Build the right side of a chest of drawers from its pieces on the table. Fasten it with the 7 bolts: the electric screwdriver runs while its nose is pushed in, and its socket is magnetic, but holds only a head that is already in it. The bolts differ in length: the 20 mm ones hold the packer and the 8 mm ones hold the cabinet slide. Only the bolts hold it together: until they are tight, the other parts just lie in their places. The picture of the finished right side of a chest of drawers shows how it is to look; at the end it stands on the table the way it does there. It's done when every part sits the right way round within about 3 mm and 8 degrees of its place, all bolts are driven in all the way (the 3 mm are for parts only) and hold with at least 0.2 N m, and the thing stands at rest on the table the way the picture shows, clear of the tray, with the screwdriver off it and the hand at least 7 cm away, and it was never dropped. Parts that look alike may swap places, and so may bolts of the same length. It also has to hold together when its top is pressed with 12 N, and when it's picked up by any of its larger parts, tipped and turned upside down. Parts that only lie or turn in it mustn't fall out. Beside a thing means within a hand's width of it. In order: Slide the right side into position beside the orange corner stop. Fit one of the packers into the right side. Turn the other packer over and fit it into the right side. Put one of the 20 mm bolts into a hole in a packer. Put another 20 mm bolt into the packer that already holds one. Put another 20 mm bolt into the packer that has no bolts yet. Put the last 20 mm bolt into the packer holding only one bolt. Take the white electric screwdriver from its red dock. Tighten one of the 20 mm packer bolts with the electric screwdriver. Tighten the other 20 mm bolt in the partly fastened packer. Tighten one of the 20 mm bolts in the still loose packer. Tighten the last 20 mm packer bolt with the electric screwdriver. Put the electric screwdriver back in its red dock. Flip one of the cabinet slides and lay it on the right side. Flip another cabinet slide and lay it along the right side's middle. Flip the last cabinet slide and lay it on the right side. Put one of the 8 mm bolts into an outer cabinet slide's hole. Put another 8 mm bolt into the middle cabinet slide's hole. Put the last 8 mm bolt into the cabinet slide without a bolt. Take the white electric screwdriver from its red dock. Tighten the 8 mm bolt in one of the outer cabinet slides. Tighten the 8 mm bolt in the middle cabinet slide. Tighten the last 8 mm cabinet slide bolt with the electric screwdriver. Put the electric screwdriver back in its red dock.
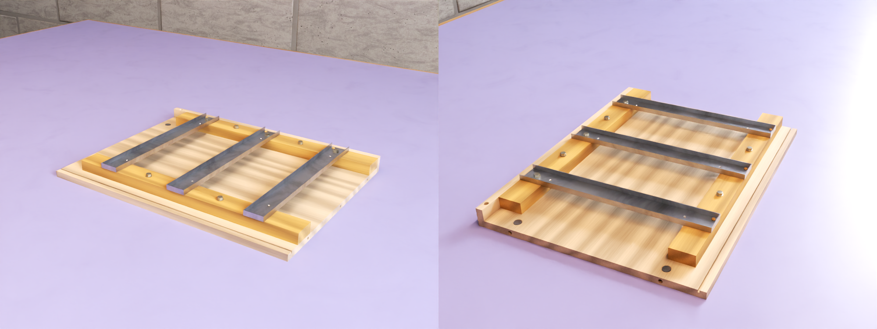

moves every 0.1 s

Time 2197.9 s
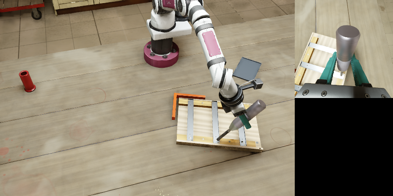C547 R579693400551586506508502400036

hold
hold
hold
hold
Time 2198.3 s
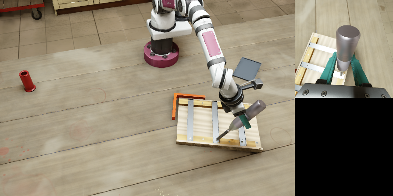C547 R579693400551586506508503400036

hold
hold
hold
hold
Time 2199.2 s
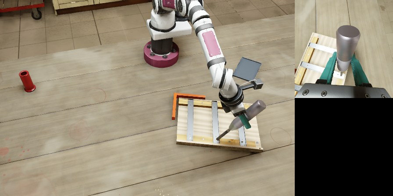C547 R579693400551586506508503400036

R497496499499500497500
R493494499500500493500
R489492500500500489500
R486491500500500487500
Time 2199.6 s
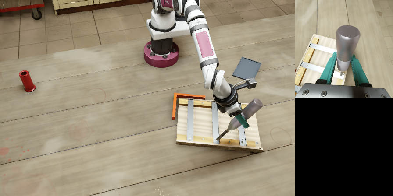C547 R576691400559581506508502400036

R485492500500499486500
R484493499500499486500
R483494498500500486500
R484495498500500486500
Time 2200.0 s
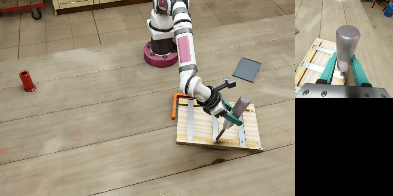C547 R570688399574567507508501400036

R484496499500500487500
R486497500500500488500
R489498500500500491500
R493499500500499495500
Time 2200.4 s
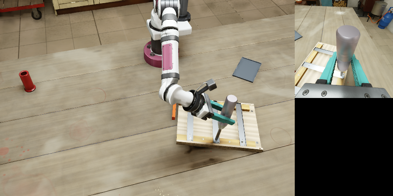C547 R564687399584553507508501400036

R497500499499499498500
hold
hold
hold
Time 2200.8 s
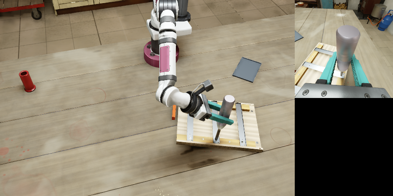C547 R563686399585552508509501400036

hold
hold
hold
hold
hold
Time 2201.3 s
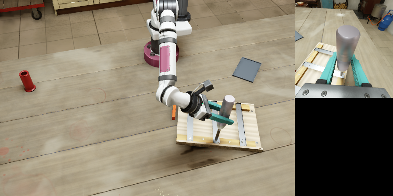C547 R563686399585552508509501400036

hold
hold
hold
hold
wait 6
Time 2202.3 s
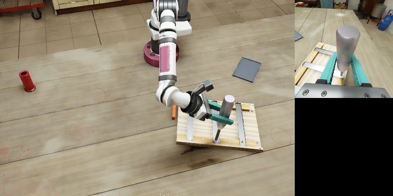C547 R563686399585552508509501400036

hold
hold
hold
hold
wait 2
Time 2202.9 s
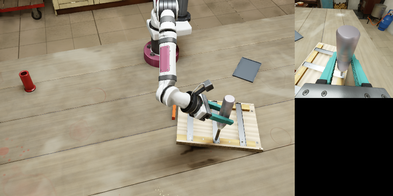C547 R563686399585552508509501400036

hold
hold
hold
hold
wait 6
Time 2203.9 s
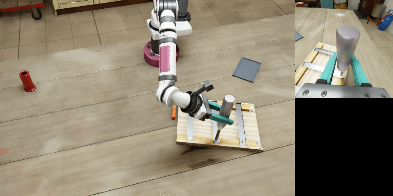C547 R563686399585552508509501400036

hold
hold
hold
hold
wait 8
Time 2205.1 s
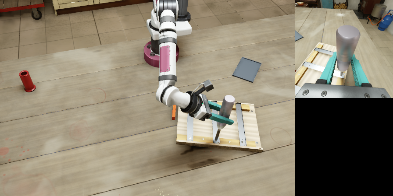C547 R563686399585552508509501400036

hold
hold
hold
hold
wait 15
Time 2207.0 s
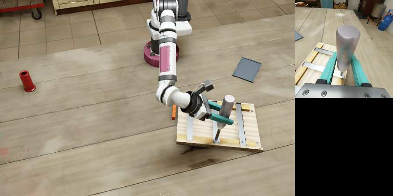C547 R563686399585552508509501400036

hold
hold
hold
hold
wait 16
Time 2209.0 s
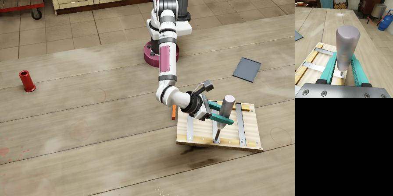C547 R563686399585552508509501400036

hold
hold
hold
hold
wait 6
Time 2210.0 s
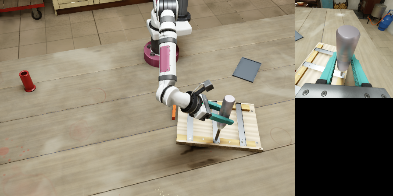C547 R563686399585552508509501400036

hold
hold
hold
hold
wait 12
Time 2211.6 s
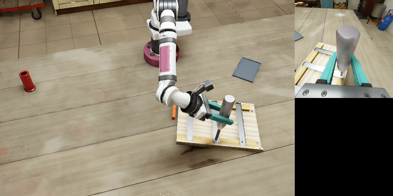C547 R563686399585552508509501400036

hold
hold
hold
hold
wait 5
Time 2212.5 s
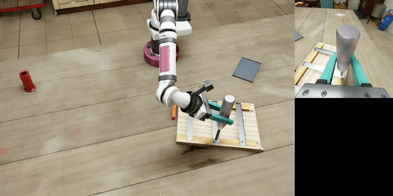C547 R563686399585552508509501400036

hold
hold
hold
hold
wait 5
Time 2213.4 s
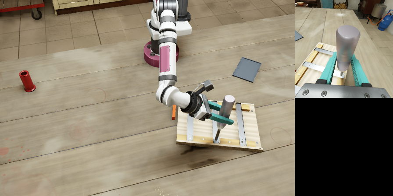C547 R563686399585552508509501400036

R501499499500500500500
R501498499
hold
hold
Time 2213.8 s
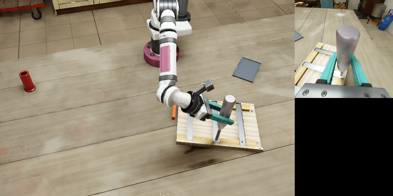C547 R564686399585552508509501400036

hold
R500499500
hold
hold
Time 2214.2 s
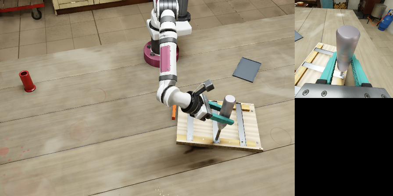C547 R564686399585552508509501400036

hold
hold
hold
hold
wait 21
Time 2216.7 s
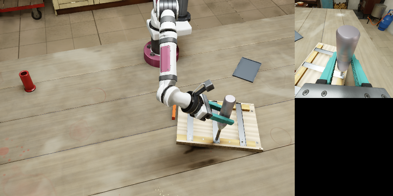C547 R564686399585552508509501400036

hold
hold
hold
hold
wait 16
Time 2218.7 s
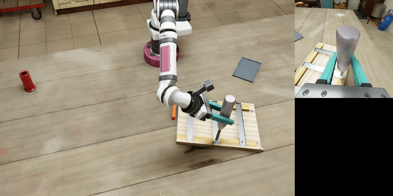C547 R564686399585552508509501400036

hold
hold
hold
hold
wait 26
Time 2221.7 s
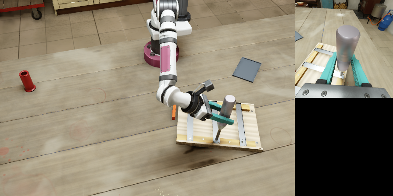C547 R564686399585552508509501400036

hold
hold
hold
hold
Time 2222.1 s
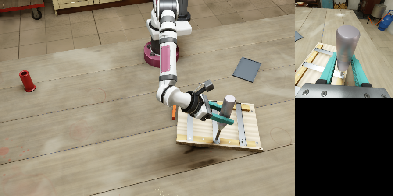C547 R564686399585552508509501400036

hold
hold
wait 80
R500501500
R500503500
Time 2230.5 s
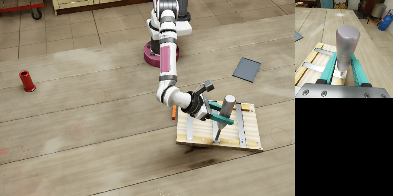C547 R564686399585552508509501400036

R500504500
hold
hold
hold
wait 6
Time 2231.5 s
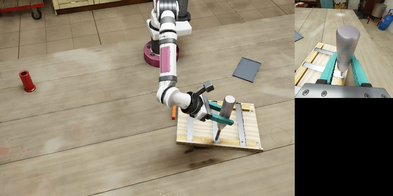C547 R564687399585552509509502400036

hold
hold
hold
hold
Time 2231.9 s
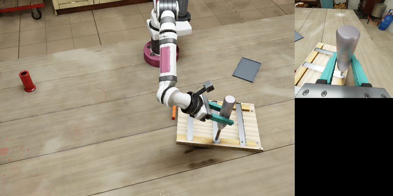C547 R564687399585552509509502400036

hold
hold
hold
hold
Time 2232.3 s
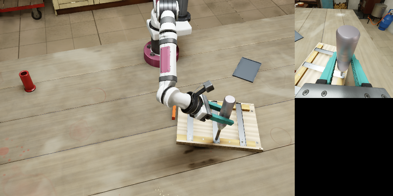C547 R564687399585552509509502400036

hold
hold
hold
hold
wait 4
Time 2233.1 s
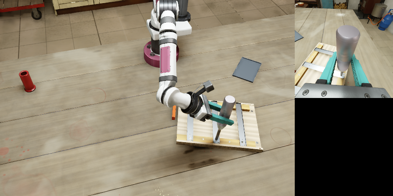C547 R564687399585552509509502400036

hold
hold
hold
hold
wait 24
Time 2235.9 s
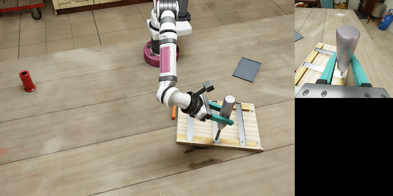C547 R564687399585552509509502400036

hold
hold
hold
hold
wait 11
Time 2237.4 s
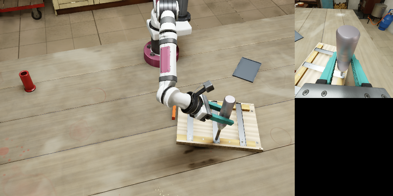C547 R564687399585552509509502400036

hold
hold
hold
hold
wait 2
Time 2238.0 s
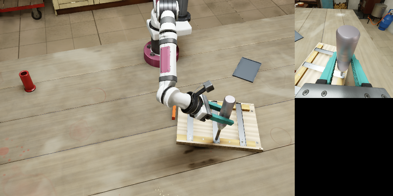C547 R564687399585552509509502400036

hold
hold
hold
hold
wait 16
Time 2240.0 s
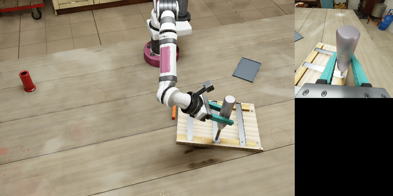C547 R564687399585552509509502400036

hold
hold
hold
hold
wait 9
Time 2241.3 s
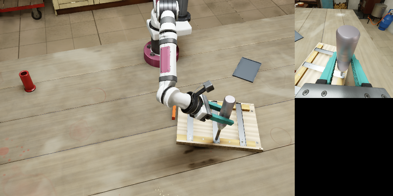C547 R564687399585552509509502400036

hold
hold
hold
hold
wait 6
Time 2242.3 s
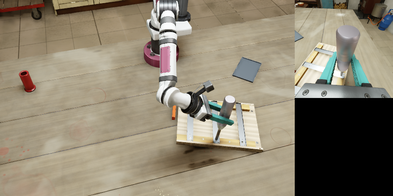C547 R564687399585552509509502400036

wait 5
R500501500
R500499500500500500500
hold
hold
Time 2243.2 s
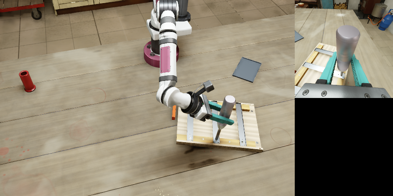C547 R564687399585552509509502400036

hold
hold
R499499500
hold
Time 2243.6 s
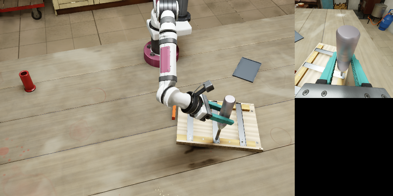C547 R563687399585552509509502400036

hold
hold
hold
hold
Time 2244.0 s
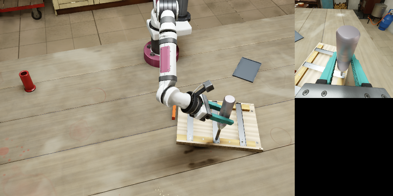C547 R563687399585552509509502400036

hold
hold
hold
hold
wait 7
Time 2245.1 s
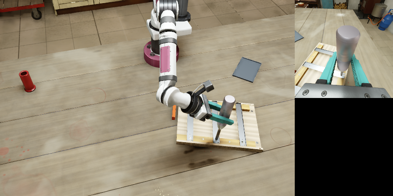C547 R563687399585552509509502400036

hold
hold
hold
hold
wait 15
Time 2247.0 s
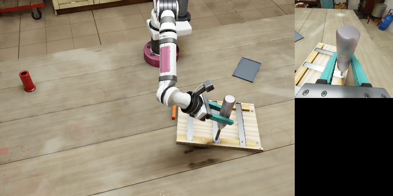C547 R563687399585552509509502400036

hold
hold
hold
hold
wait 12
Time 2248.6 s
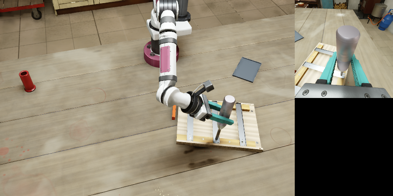C547 R563687399585552509509502400036

hold
hold
hold
hold
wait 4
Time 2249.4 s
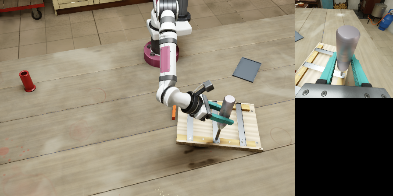C547 R563687399585552509509502400036

hold
hold
hold
hold
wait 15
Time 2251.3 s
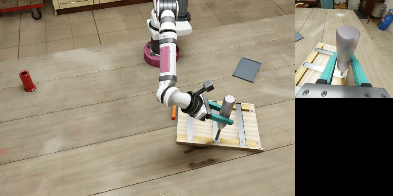C547 R563687399585552509509502400036

hold
hold
hold
hold
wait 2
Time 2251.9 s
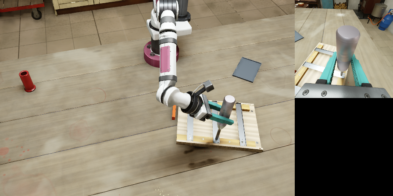C547 R563687399585552509509502400036

hold
hold
hold
hold
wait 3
